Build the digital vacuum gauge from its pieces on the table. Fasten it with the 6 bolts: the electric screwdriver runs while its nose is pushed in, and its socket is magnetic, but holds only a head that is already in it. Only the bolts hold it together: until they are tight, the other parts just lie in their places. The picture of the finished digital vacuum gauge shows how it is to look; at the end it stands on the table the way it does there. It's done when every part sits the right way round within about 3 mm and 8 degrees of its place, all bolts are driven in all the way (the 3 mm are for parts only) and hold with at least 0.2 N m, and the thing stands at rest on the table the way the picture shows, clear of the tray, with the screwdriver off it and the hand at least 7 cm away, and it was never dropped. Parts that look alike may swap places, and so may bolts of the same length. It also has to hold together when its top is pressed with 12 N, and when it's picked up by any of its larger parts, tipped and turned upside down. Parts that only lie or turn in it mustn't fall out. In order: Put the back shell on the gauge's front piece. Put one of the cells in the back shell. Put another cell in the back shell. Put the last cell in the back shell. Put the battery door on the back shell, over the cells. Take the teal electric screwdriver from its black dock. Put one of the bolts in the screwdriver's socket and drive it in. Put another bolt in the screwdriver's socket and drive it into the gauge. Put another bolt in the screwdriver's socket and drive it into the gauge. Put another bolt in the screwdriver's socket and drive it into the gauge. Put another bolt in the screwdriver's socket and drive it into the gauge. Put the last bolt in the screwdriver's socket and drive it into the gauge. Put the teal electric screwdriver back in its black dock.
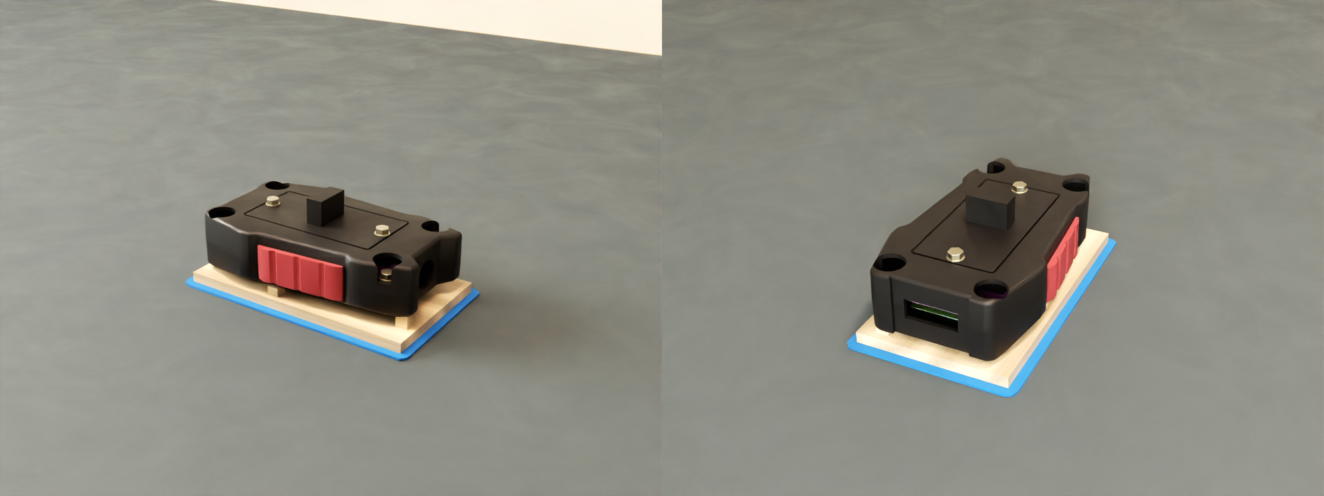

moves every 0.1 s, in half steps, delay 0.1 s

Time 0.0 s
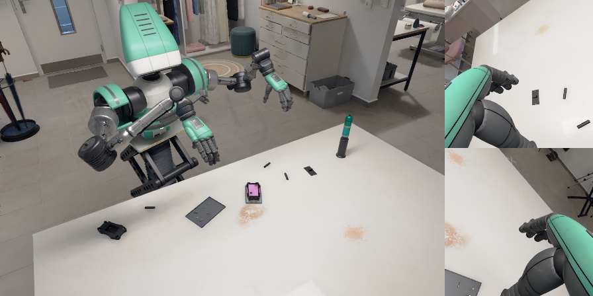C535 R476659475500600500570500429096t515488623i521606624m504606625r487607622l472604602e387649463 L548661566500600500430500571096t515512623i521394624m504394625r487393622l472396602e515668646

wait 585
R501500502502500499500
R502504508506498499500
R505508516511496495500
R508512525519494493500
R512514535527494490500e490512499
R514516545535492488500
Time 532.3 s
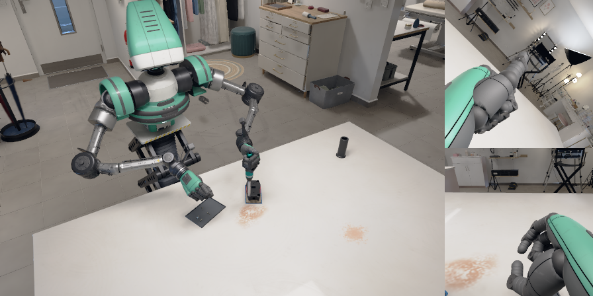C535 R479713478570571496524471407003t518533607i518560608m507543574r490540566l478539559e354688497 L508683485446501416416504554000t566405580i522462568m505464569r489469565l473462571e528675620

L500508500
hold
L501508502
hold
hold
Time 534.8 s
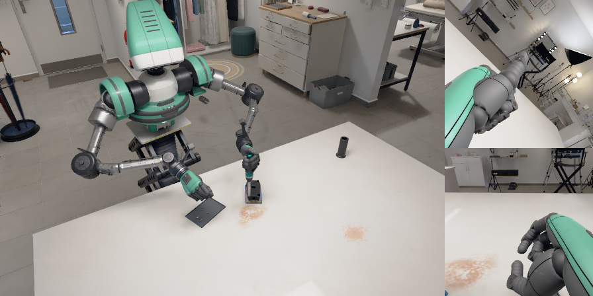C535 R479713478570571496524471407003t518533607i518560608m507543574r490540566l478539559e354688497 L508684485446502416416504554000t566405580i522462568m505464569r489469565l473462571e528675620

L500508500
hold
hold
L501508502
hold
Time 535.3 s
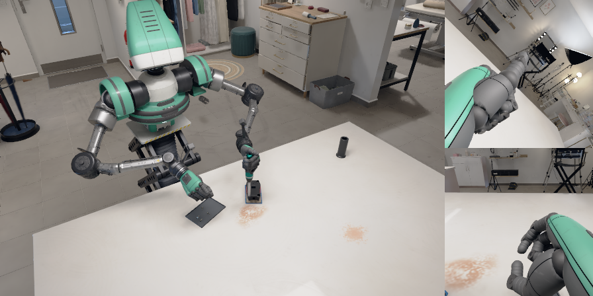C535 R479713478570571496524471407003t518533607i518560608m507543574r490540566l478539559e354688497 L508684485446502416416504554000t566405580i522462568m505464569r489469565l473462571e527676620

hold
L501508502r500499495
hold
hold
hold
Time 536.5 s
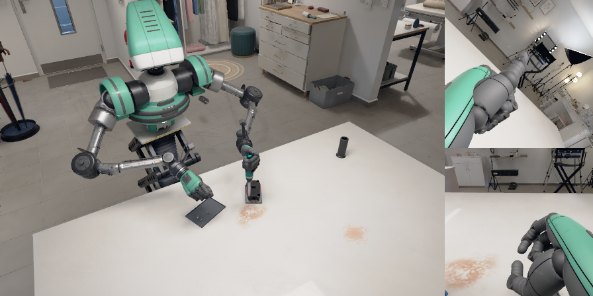C535 R479713478570571496524471407003t518533607i518560608m507543574r490540566l478539559e354688497 L508684485446502416416505554000t566406580i522462568m505464569r489469565l473462571e526679620

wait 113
R502502499499500503500
R502506496496498509500
R500508493495494515500e507504500
R501510490492492521500
R501514490491490527500e514508501
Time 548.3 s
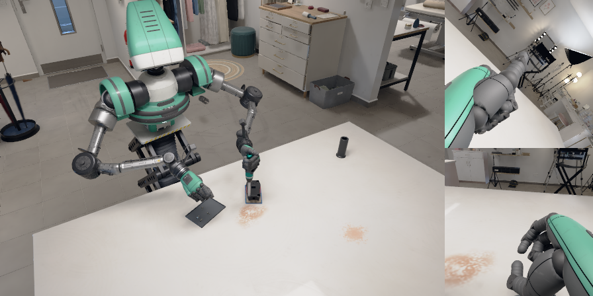C535 R479715477563577496530471409003t518533607i518560608m507543574r490540566l478539559e356688496 L508684485446502416416505554000t566406580i522462568m505464569r489469565l473462571e526679620

R500514493491486531500e517508501
R500516496491480536500e518508503 Lr500498495
R498516497491476539500e521506499
R498514501491470539500e523506500
R499512506491464539500e523508500
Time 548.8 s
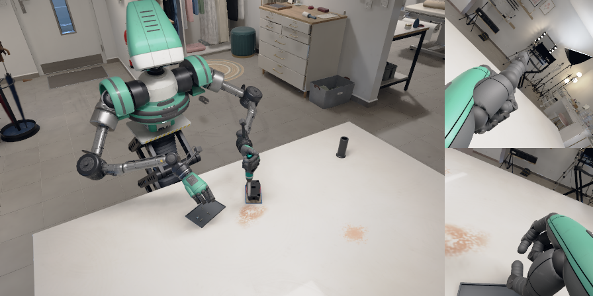C535 R478719476537593498554477419003t518533607i518560608m507543574r490540566l478539559e361690497 L508684485446502416416505554000t566406580i522462568m505464569r489469565l473462571e526679620

R499508510492458537500e525506499
R498506515493452535500e526506500
R499500517496450531500e524504501
R500496519495448526500e524504501
R501494521495448519500e522504501
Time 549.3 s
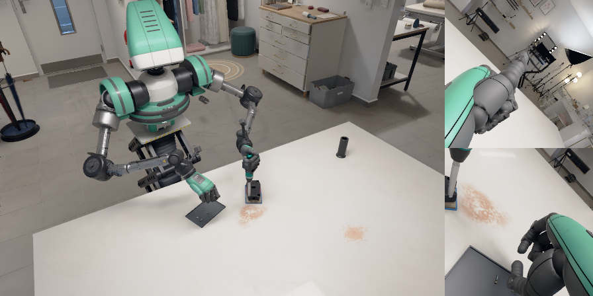C535 R476720480509600502587493451003t518533607i518560608m507543574r490540566l478539559e367691497 L508684485446502416416505554000t566406580i522462568m505464569r489469565l473462571e526679621

R501490521497450514500e519504500
R503488520496452509500e519502500
R502488518497458507500e517502501
R502490515498466504500
R502492511499474503500e510502501
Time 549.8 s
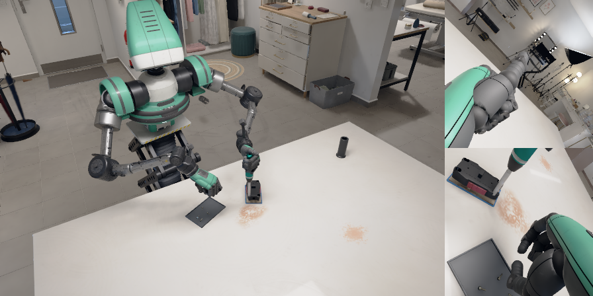C535 R476718485500600500599500485003t518533607i518560608m507543574r490540566l478539559e371692497 L508684485446502416416505554000t566406580i522462568m505464569r489469565l473462571e526679620

R501494506500482500500
hold
R501498502500498500500
hold
hold
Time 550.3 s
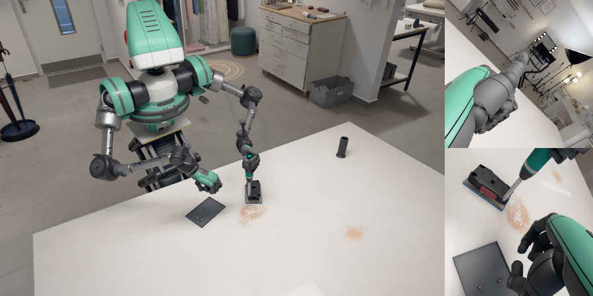C535 R476717486500600500600500496003t518533607i518560608m507543574r490540566l478539559e372692497 L508684485446502416416505554000t566406580i522462568m505464569r489469565l473462571e526679620

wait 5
Rt500501500i500499500
R500506496500490500500t500501499 L503504501
R500514493501476497500t501506497i501494497m500500499r500500498l500500499 L503496501
R501524486501458497500t501512494i502489494m500500497r500500497l500500497 L503490501
R501532483500442496500t502514492i503487492m500500497r500500497l501500497 L500486500
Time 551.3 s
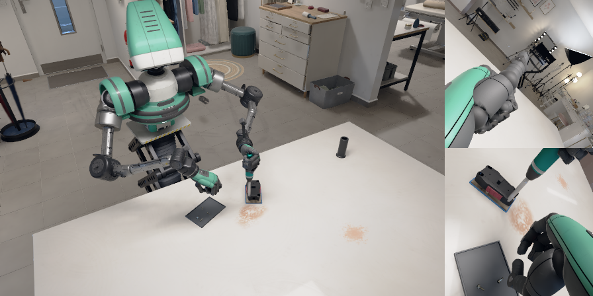C535 R476720485501600500599499512000t518540604i519554605m507543572r490540564l478539558e373692496 L508683485446502416416504554000t566406580i522462568m505464569r489469565l473462571e526679621

R500534481501432494500t501510495i502492496m500500497r500500497l501501498 L503478501
R498536485503430493500t499495503i499505504m499500500r500500499l501500500 L506470501l500500498
R497536483503430493500m499500504r500500502l500500503 L511466503
R498538482504430495500m500500504r500500502 L519460505
R501536483502434496500r500500502 L522460505
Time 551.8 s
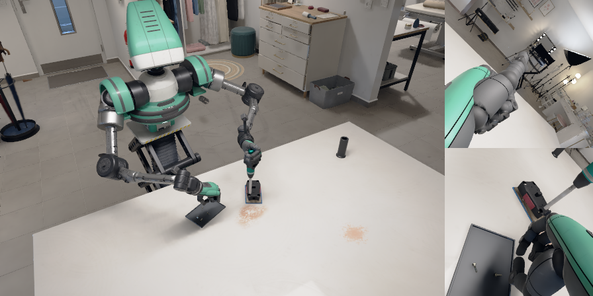C535 R476728481504600504578494562000t518538605i519557607m506543573r490540564l479540558e380690495 L510677485446501416416504554000t566406580i522462568m505464569r489469565l473462571e528675621

R502534485502442496500r500500502 L519466505
R499532491501460497500l500499501 L511480503
R498530497500482500500 L504490502
R497522499
hold
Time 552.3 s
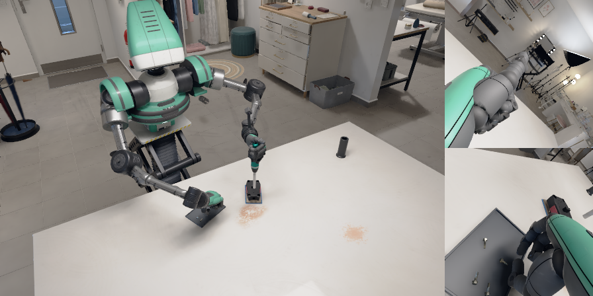C535 R476737478504600508551491586000t517536606i519558608m506543574r490540566l479539560e396685496 L513671486446501416416504554000t566406580i522462568m505464569r489469565l473462571e530670622

hold
hold
hold
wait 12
R497504502
R493514504
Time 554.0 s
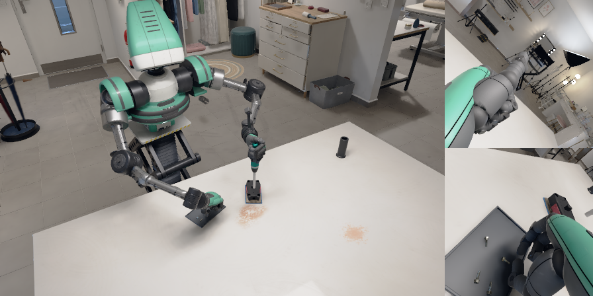C535 R476737479504600507551492585000t517536606i519558608m506543574r490540566l479539560e395685496 L513671486446501416416504554000t566406580i522462568m505464569r489469565l473462571e530670622

R489520505
R490518504
R494516501
R497514499
R498510501
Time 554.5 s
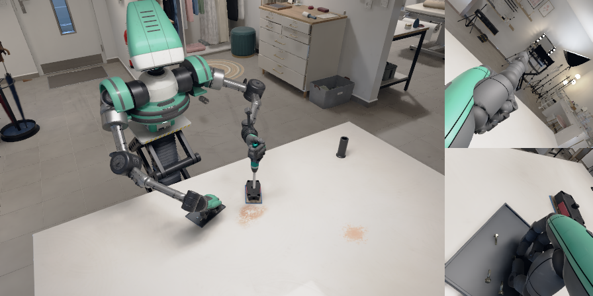C535 R474742479504600507551492585000t517536606i519558608m506543574r490540566l479539560e394687497 L513671486446501416416504554000t566406580i522462568m505464569r489469565l473462571e530670622

hold
hold
R498500501
hold
hold
R500500500t500500501
R500502500
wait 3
Rt500499501
hold
hold
Rt500501501i500497500
Rt500503500i500495500
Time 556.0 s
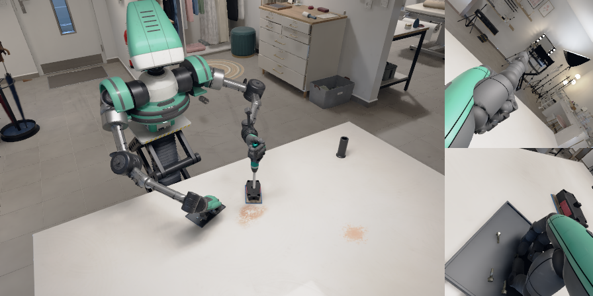C535 R474743479504600507551492585000t518537606i519558608m506543574r490540566l479539560e394687497 L513671486446501416416504554000t566406580i522462568m505464569r489469565l473462571e530670622

hold
Rt500503501i501496500
Rt500503501
Rt500499499i500499499
R498504501t500502497i500497497m500500498r500500498l500501498
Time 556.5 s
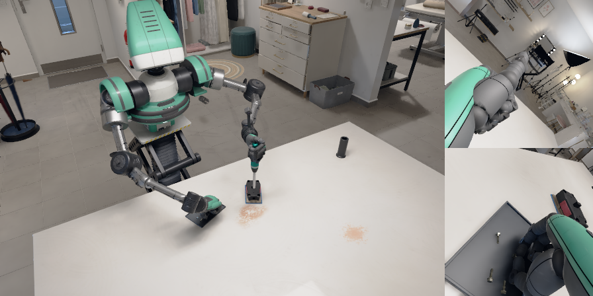C535 R474743479504600507551492585000t518540607i519553609m506543574r490540566l479539560e394687497 L513671486446501416416504554000t566406580i522462568m505464569r489469565l473462571e530670622

Rt501504496i501494496m500500497r500500497l501500497
Rm500500497r500500497l501500497
Ri501495498m500500497r500500497l501501497
Rm500500497r500500497l501500497
Rm500500497r500500497l500500498
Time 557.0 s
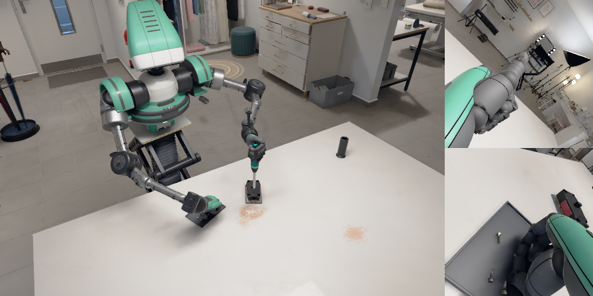C535 R474743479504600507551492585000t518539605i519552607m507544570r490540562l479540556e394687497 L513671486446501416416504554000t566406580i522462568m505464569r489469565l473462571e530670622

Rt500504499m500500497r500500497l500500498
Rm500500497r500501497l500500498
Rt500503499i500496498m500500497l500501498
Rt500502500i500498499m500501498r500502499l500501499
Rm500501500l500501500
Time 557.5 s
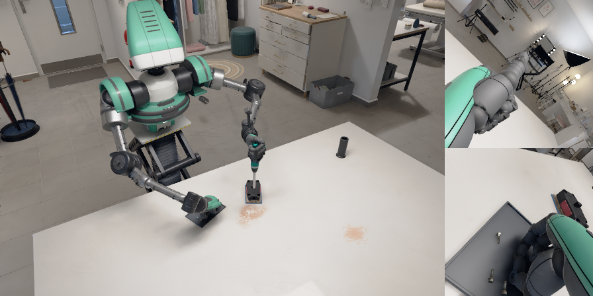C535 R474743479504600507551492585000t518540605i519552607m507544565r490541558l479540552e394687497 L513671486446501416416504554000t566406580i522462568m505464569r489469565l473462571e530670622

Rm500500501r500501501l500500501
Rm500500502
Rt501502499r499500501l500500501
R500500500
R500492500
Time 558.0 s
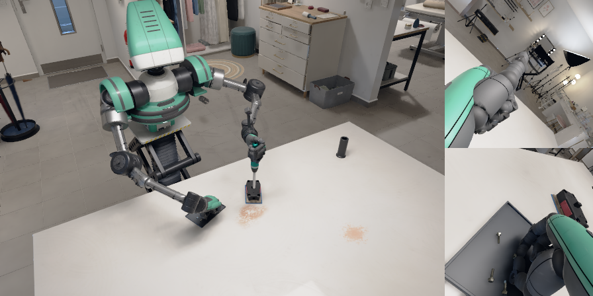C535 R474743479504600507551492585000t518540605i519553607m507544566r490542559l478541553e394687497 L513671486446501416416504554000t566406580i522462568m505464569r489469565l473462571e530670622

R498482501t500500501i500499499
R497476499
R497480499t500501500i500498500m500500501r500500501l501500501
R500488500
Rt500502499
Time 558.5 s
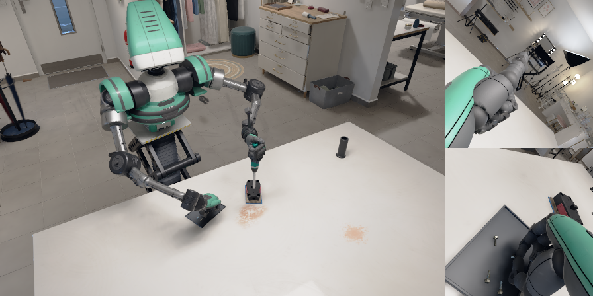C535 R474739479504600507551492585000t518539606i519552608m507544567r490542559l479541554e393687496 L513671486446501416416504554000t566406580i522462568m505464569r489469565l473462571e530670622

hold
Rt500503499
R498498501
hold
hold
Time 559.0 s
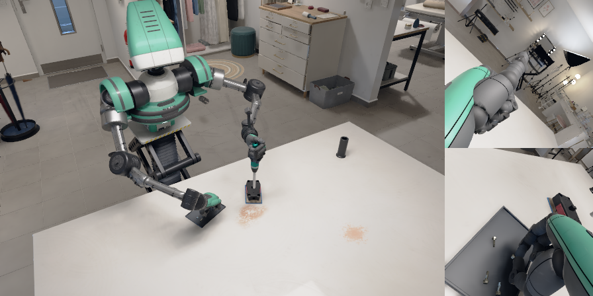C535 R474739479504600507551492585000t518539606i519552608m507544567r490542560l479541554e393687496 L513671486446501416416504554000t566406580i522462568m505464569r489469565l473462571e530670622

hold
hold
hold
hold
hold
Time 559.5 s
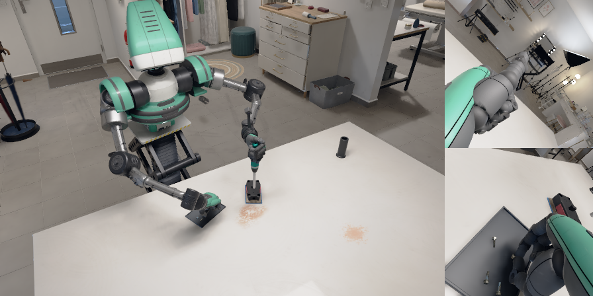C535 R474739479504600507551492585000t518540606i519552608m507544567r490542560l479541554e393687496 L513671486446501416416504554000t566406580i522462568m505464569r489469565l473462571e530670622

hold
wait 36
R500496500502510499500 L503496501499500503500
R499494498504522500500 L504494500500500507500
R496490498507534500500 L507492500498502513500
R494490499508544502500 L510488501496504517500
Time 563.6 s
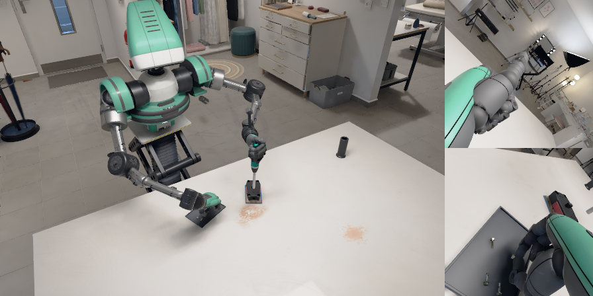C535 R474738479505600509560490580000t518540606i519552608m507544567r490542560l479541554e389689497 L514671486446498416416501554000t566406580i522462568m505464569r489469565l473462571e529671622

R494488499508550502500 L512490500493504519500
R493490497508552502500 L510488501492504521500
R493490497510552501500 L510490501493504523500
R492490498510550501500 L511492498493504523500
R492490498508550502500e446510507 L511496498494504520500
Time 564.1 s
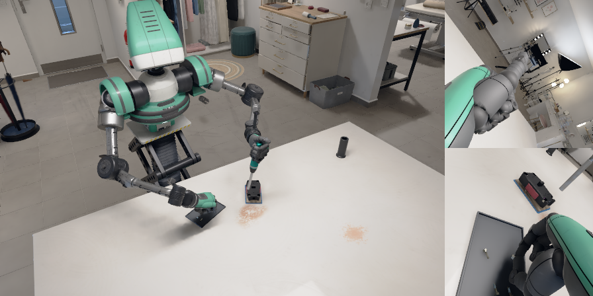C535 R473736478508599514588487545000t518540606i519552608m507544567r490542560l479541554e375694499 L517668486445482418419490557000t566406580i522462568m505464569r489469565l473462571e526679622

R492490498508550502500 L512496500494504520500
R493492500508552502500 L512498500493502523500
R494492499510552501500 L509502499493502523500
R494494499510550501500 L509506499493504523500
R492492498509550499500 L512508500493504523500
